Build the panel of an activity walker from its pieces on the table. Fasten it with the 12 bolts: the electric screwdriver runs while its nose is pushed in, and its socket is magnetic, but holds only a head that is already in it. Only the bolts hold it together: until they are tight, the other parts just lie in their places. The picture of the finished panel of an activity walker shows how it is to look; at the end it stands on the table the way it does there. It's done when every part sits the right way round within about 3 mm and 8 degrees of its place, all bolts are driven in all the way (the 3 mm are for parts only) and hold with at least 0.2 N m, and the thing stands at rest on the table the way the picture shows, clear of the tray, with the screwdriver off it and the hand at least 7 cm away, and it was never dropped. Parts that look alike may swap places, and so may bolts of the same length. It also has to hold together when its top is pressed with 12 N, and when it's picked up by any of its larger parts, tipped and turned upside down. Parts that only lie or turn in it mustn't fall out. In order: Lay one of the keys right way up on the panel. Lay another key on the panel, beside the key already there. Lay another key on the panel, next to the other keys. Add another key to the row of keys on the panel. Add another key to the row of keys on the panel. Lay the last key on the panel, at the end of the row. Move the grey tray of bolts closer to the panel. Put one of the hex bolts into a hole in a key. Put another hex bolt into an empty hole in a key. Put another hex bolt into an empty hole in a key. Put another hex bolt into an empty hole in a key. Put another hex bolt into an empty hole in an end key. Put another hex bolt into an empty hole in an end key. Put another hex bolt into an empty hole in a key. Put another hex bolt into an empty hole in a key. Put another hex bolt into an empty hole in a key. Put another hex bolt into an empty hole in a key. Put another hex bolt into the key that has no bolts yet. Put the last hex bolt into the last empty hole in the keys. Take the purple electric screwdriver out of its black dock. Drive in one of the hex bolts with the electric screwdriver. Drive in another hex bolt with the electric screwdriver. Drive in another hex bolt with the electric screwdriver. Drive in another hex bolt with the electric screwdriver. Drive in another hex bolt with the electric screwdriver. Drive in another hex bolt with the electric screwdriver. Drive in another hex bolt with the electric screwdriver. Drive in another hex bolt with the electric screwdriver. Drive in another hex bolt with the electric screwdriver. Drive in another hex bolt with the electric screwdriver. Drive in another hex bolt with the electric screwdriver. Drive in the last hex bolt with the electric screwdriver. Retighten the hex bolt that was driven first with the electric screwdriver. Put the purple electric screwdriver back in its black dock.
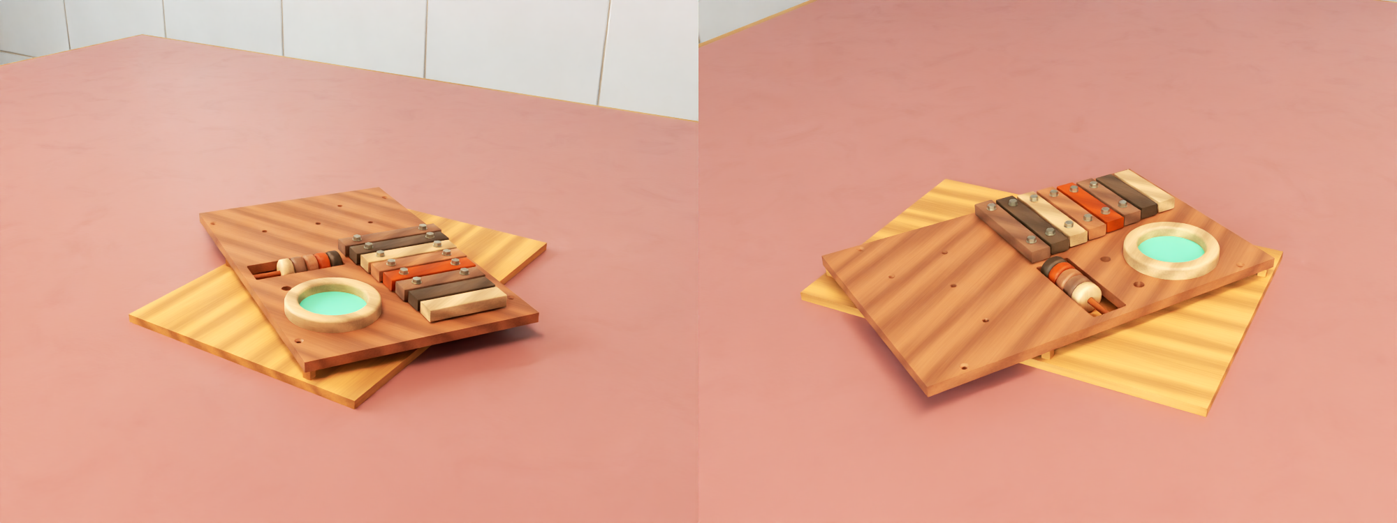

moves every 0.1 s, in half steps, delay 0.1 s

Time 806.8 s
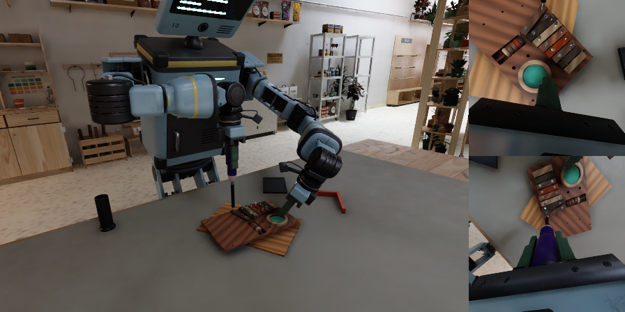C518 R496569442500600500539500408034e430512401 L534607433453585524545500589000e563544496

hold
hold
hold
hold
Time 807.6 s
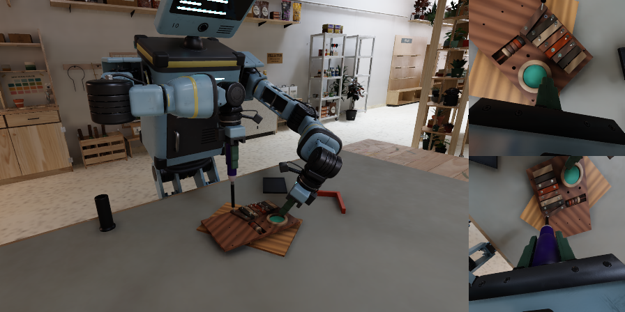C518 R496569442500600500539500408034e430512401 L534607433453585524545500589000e563544496

hold
hold
hold
hold
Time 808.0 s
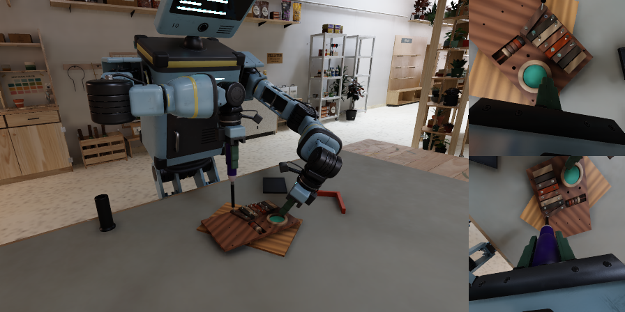C518 R496569442500600500539500408034e430512401 L534607433453585524545500589000e563544496

hold
hold
hold
hold
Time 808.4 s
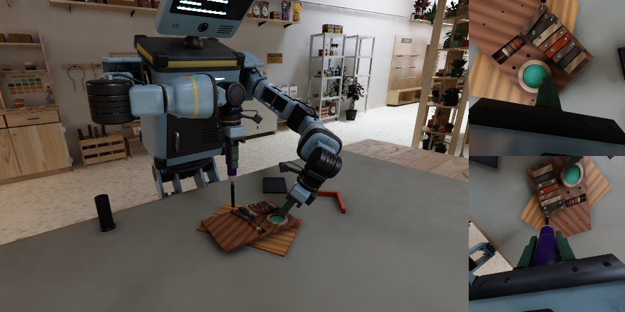C518 R496569442500600500539500408034e430512401 L534607433453585524545500589000e563544496

hold
hold
hold
hold
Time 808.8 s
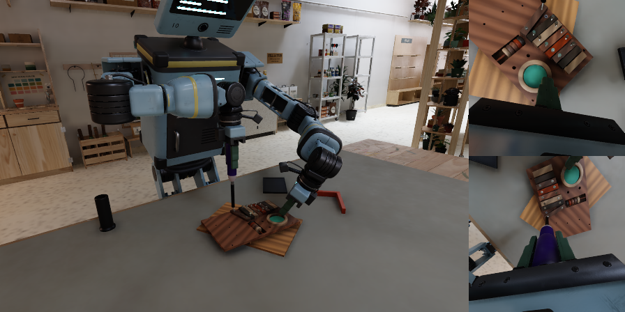C518 R496569442500600500539500408034e430512401 L534607433453585524545500589000e563544496

hold
hold
hold
hold
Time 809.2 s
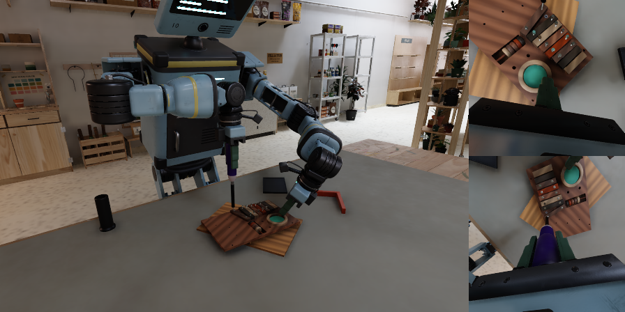C518 R496569442500600500539500408034e430512401 L534607433453585524545500589000e563544496

hold
hold
hold
hold
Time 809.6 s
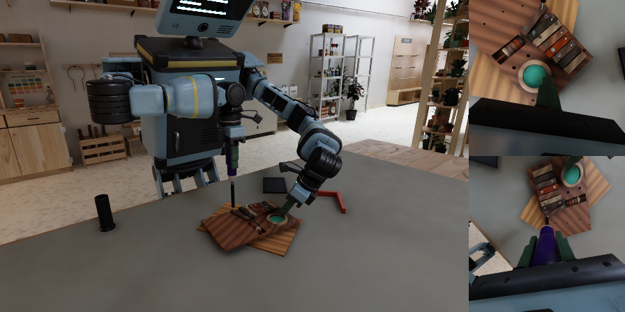C518 R496569442500600500539500408034e430512401 L534607433453585524545500589000e563544496

R499500498
hold
hold
hold
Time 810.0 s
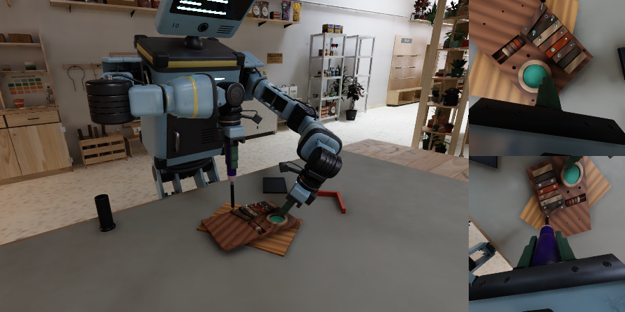C518 R495569442500600500539500408034e430512401 L534607433453585524545500589000e563544496

hold
hold
hold
hold
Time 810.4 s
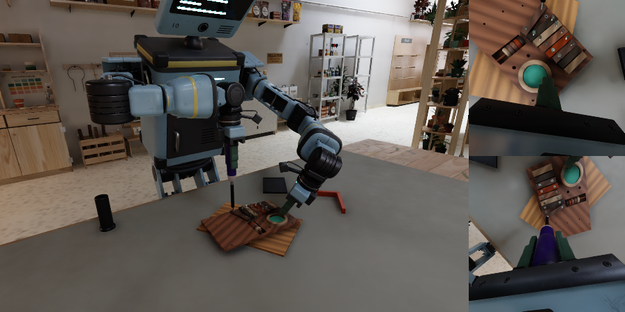C518 R495569442500600500539500408034e430512401 L534607433453585524545500589000e563544496

hold
hold
hold
hold
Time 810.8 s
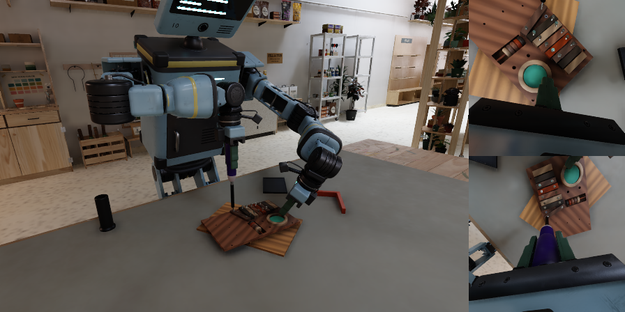C518 R495569442500600500539500408034e430512401 L534607433453585524545500589000e563544496

hold
hold
hold
hold
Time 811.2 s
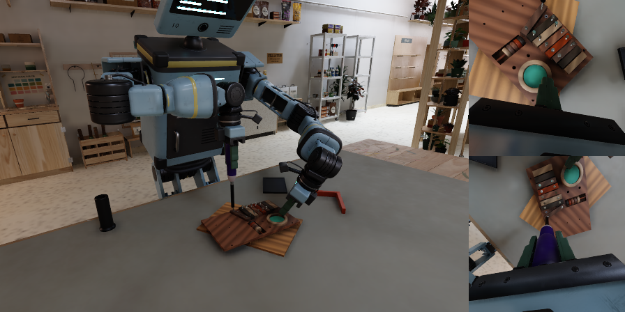C518 R495569442500600500539500408034e430512401 L534607433453585524545500589000e563544496

hold
hold
hold
hold
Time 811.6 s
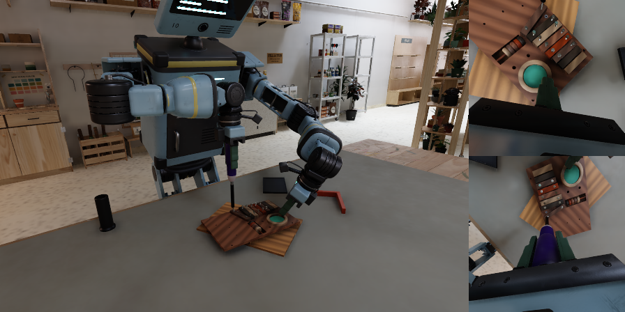C518 R495569442500600500539500408034e430512401 L534607433453585524545500589000e563544496

hold
hold
hold
hold
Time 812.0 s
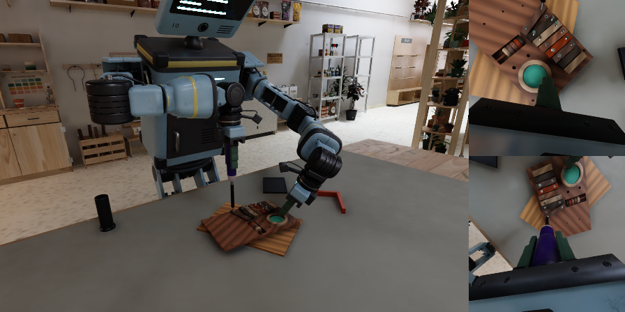C518 R495569442500600500539500408034e430512401 L534607433453585524545500589000e563544496

hold
hold
hold
hold
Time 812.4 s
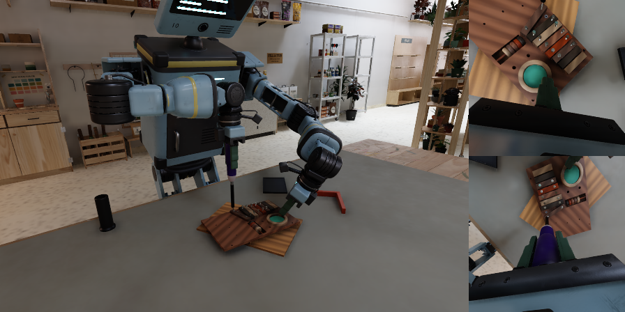C518 R495569442500600500539500408034e430512401 L534607433453585524545500589000e563544496

hold
hold
hold
hold
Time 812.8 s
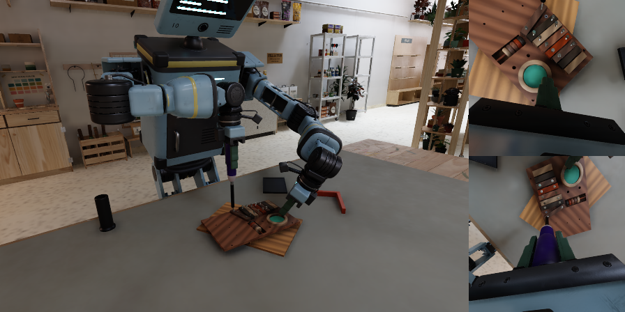C518 R495569442500600500539500408034e430512401 L534607433453585524545500589000e563544496

hold
hold
hold
hold
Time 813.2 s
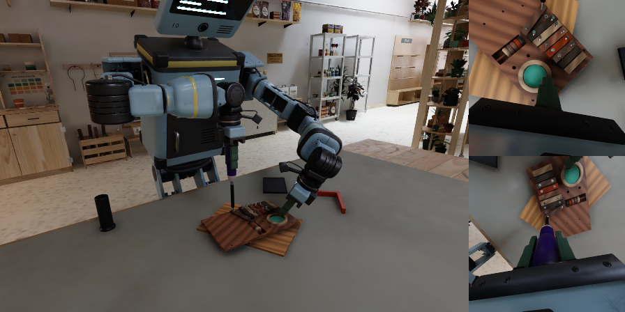C518 R495569442500600500539500408034e430512401 L534607433453585524545500589000e563544496

hold
hold
hold
hold
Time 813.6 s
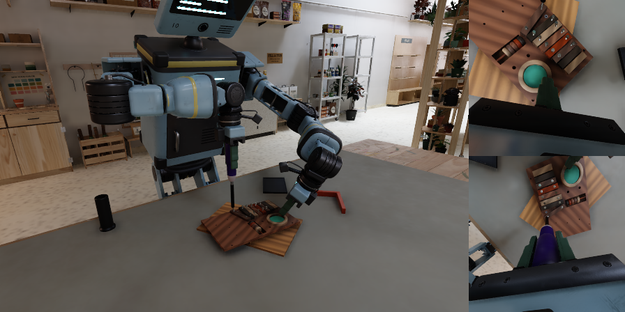C518 R495569442500600500539500408034e430512401 L534607433453585524545500589000e563544496

hold
hold
hold
hold
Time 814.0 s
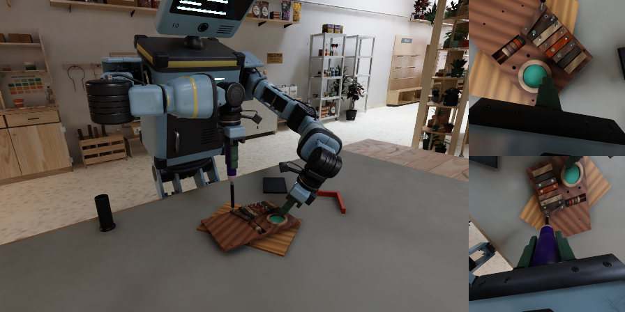C518 R495569442500600500539500408034e430512401 L534607433453585524545500589000e563544496

hold
hold
hold
hold
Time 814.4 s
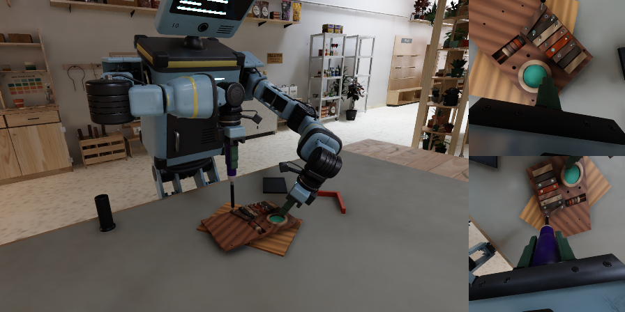C518 R495569442500600500539500408034e430512401 L534607433453585524545500589000e563544496

hold
hold
hold
hold
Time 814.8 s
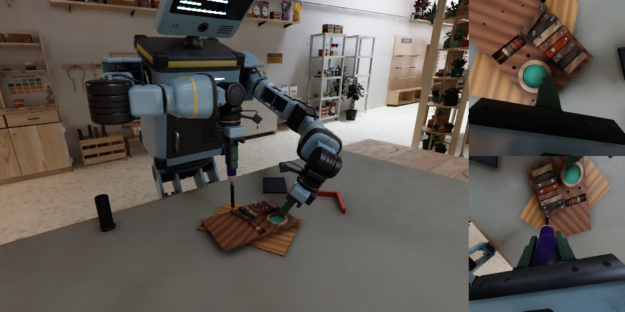C518 R495569442500600500539500408034e430512401 L534607433453585524545500589000e563544496

hold
R501498502
hold
R503500500
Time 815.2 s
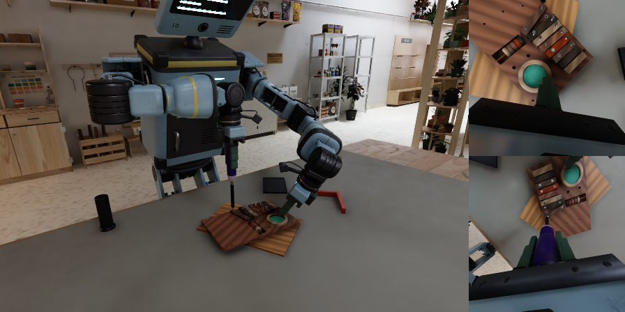C518 R495569442500600500539500408034e430512401 L534607433453585524545500589000e563544496

R503500500
hold
hold
hold
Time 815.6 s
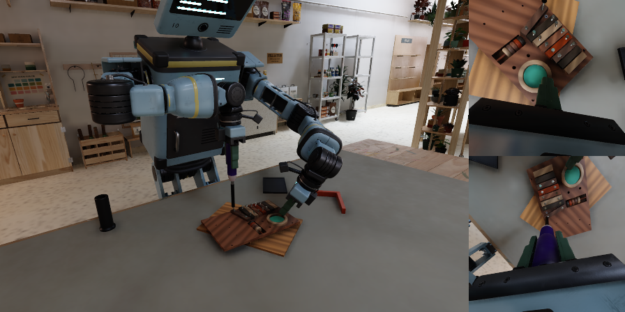C518 R496569442500600500539500408034e431512401 L534607433453585524545500589000e563544496

hold
hold
hold
hold
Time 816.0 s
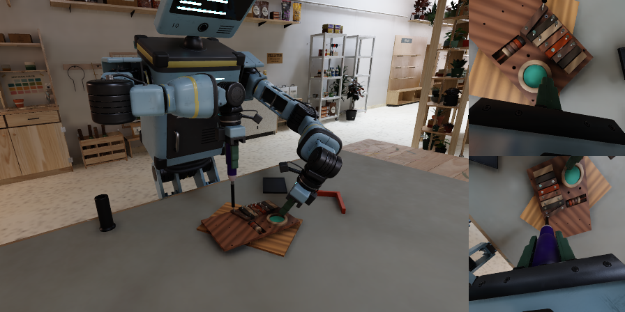C518 R496569442500600500539500408034e431512401 L534607433453585524545500589000e563544496

hold
hold
hold
hold
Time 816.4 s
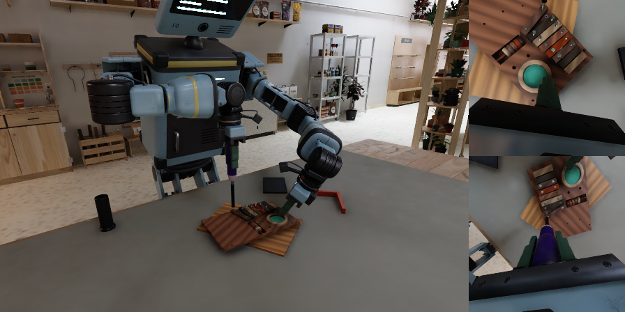C518 R496569442500600500539500408034e431512401 L534607433453585524545500589000e563544496

hold
hold
hold
hold
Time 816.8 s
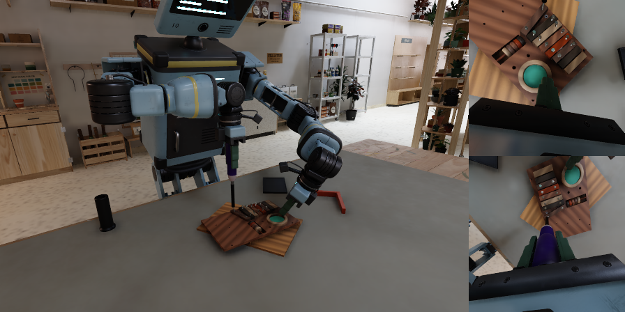C518 R496569442500600500539500408034e431512401 L534607433453585524545500589000e563544496

hold
hold
hold
hold
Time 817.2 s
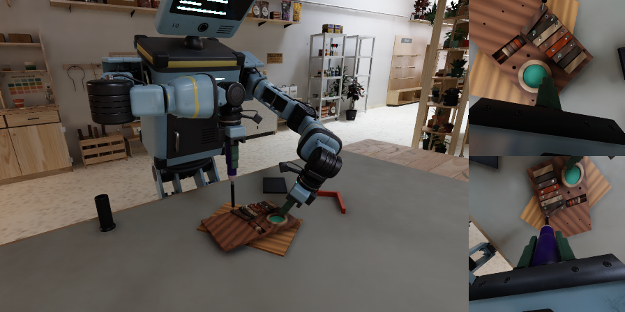C518 R496569442500600500539500408034e431512401 L534607433453585524545500589000e563544496

hold
hold
hold
hold
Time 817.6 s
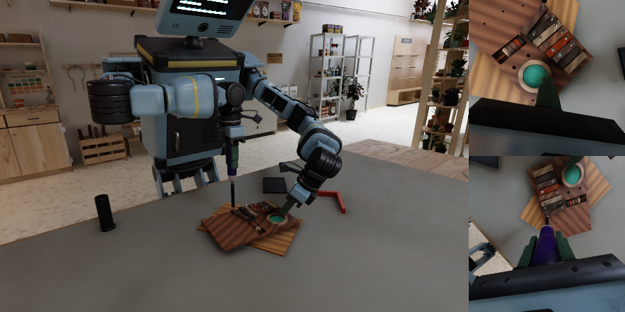C518 R496569442500600500539500408034e431512401 L534607433453585524545500589000e563544496

hold
hold
hold
hold
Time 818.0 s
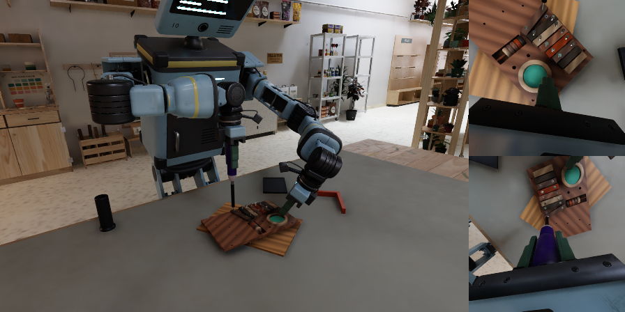C518 R496569442500600500539500408034e431512401 L534607433453585524545500589000e563544496

hold
hold
hold
hold
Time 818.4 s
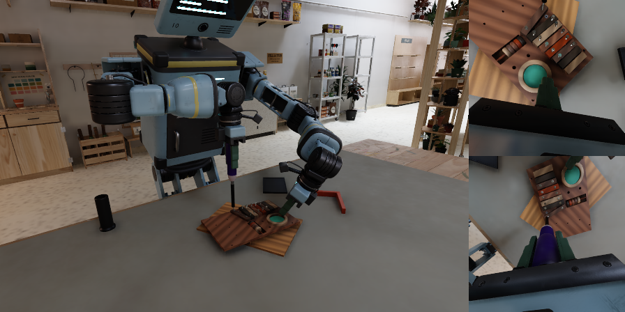C518 R496569442500600500539500408034e431512401 L534607433453585524545500589000e563544496

hold
hold
hold
hold
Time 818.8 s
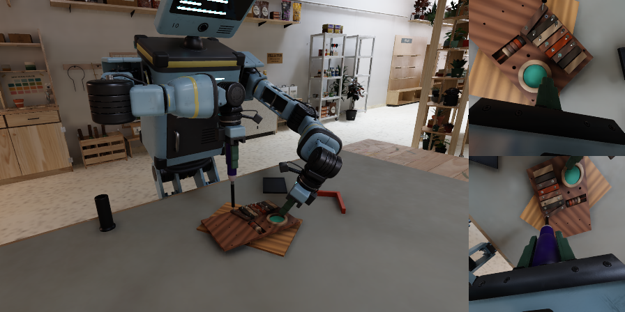C518 R496569442500600500539500408034e431512401 L534607433453585524545500589000e563544496

hold
hold
hold
hold
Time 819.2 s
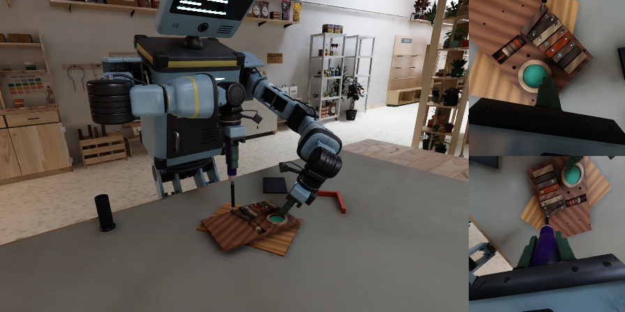C518 R496569442500600500539500408034e431512401 L534607433453585524545500589000e563544496

hold
hold
hold
hold
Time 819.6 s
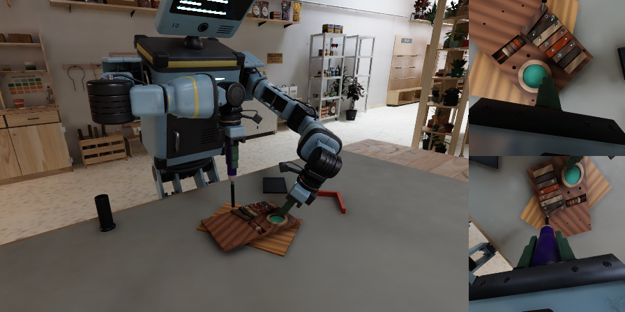C518 R496569442500600500539500408034e431512401 L534607433453585524545500589000e563544496

hold
hold
hold
hold
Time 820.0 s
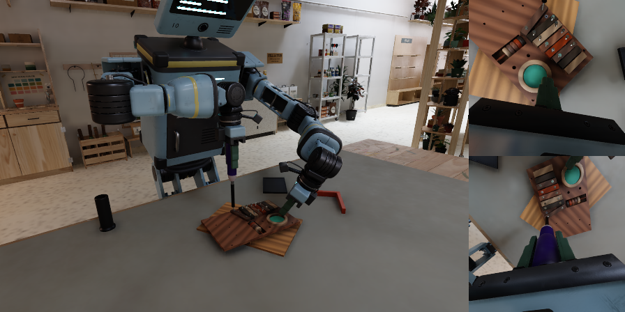C518 R496569442500600500539500408034e431512401 L534607433453585524545500589000e563544496

hold
hold
hold
hold
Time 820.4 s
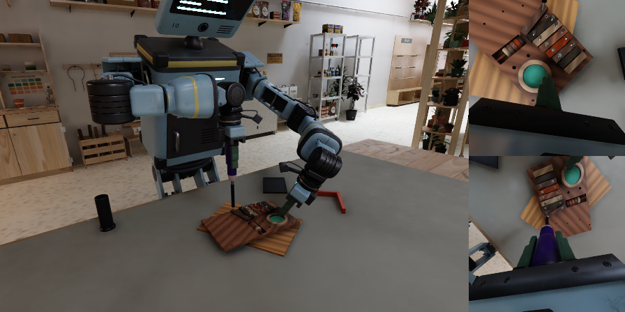C518 R496569442500600500539500408034e431512401 L534607433453585524545500589000e563544496

hold
hold
hold
hold
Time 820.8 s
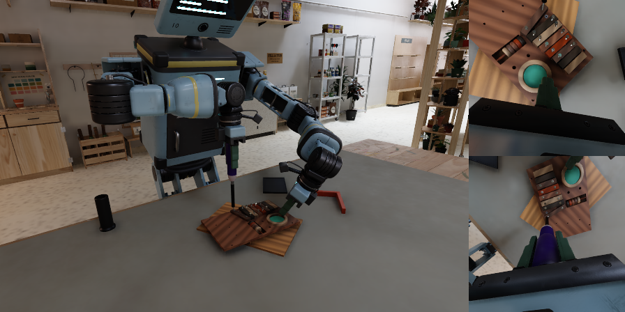C518 R496569442500600500539500408034e431512401 L534607433453585524545500589000e563544496

hold
hold
hold
hold
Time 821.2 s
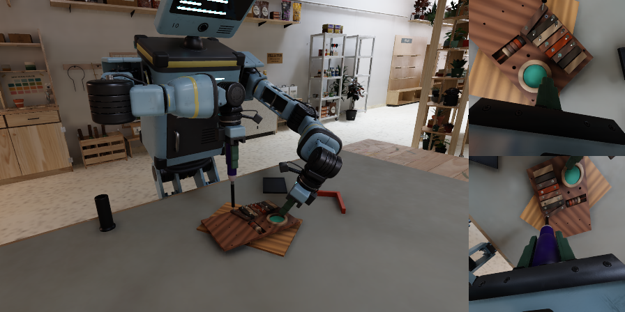C518 R496569442500600500539500408034e431512401 L534607433453585524545500589000e563544496

hold
hold
hold
hold
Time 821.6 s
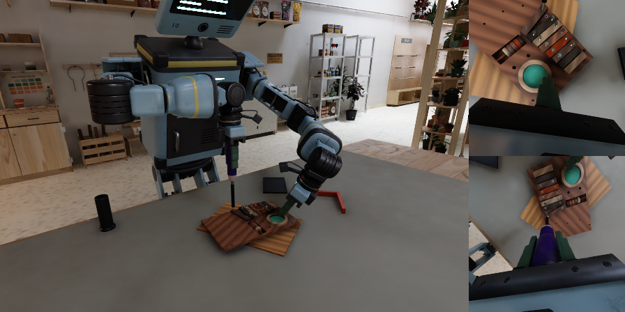C518 R496569442500600500539500408034e431512401 L534607433453585524545500589000e563544496

hold
hold
hold
hold
